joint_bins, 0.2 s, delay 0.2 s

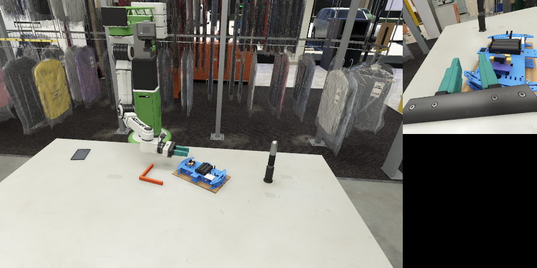R joints 1 17 -42 80 91 -46 98, 742 448 84, 6 99 -9, 100 -6 0, 32. Torso joints 499. Base. Camera 1905 609 810, -88 -6 -46, -8 100 2

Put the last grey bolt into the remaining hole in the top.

128 128 128 128 128 128 128 87 128 128 128 128
